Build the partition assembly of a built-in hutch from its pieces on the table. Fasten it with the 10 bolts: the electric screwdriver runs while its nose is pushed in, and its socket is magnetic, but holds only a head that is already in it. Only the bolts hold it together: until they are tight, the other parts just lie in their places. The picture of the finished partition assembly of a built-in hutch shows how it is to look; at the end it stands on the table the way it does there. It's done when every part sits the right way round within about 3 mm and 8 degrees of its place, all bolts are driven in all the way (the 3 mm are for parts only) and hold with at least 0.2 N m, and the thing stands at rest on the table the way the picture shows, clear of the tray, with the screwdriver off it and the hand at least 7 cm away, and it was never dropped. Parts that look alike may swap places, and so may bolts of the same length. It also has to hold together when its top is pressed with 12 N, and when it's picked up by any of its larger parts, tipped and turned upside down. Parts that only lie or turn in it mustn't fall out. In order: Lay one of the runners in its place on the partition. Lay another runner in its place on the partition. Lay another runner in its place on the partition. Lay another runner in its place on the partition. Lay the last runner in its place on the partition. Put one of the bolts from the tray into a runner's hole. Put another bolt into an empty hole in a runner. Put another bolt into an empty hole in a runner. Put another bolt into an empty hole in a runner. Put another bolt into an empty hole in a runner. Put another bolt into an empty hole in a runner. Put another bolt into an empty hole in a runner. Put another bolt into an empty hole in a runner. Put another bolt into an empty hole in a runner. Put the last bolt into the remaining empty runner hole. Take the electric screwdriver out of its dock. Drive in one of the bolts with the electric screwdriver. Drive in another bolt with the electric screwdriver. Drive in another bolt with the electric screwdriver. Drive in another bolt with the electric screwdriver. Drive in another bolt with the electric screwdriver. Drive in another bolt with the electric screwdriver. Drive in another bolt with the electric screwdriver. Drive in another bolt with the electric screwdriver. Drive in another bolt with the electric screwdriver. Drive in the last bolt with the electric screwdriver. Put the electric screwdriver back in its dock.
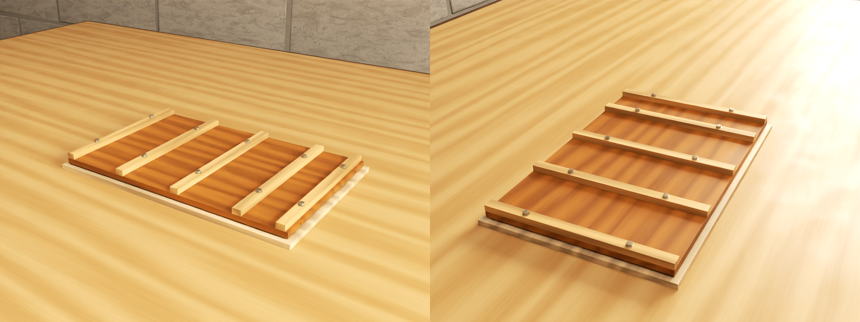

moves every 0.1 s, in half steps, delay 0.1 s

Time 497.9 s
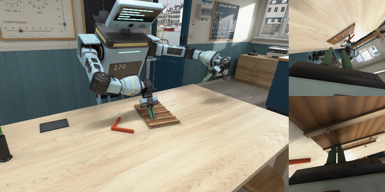C521 R514633494526581448594491533006e439572477 L608591562424557469487440421028e593549630

hold
hold
hold
hold
hold
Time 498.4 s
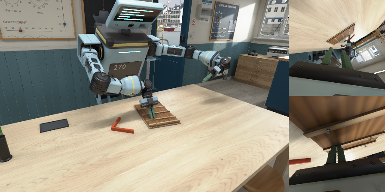C521 R514633494526581448594491533006e439572477 L608591562424557469487440421028e593549630

hold
hold
hold
hold
hold
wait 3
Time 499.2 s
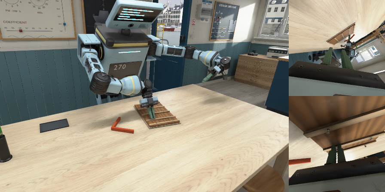C521 R514633494526581448594491533006e439572477 L608591562424557469487440421028e593549630

hold
hold
hold
hold
hold
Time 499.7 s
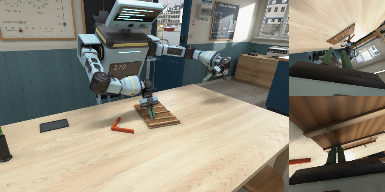C521 R514633494526581448594491533006e439572477 L608591562424557469487440421028e593549630

hold
hold
hold
hold
hold
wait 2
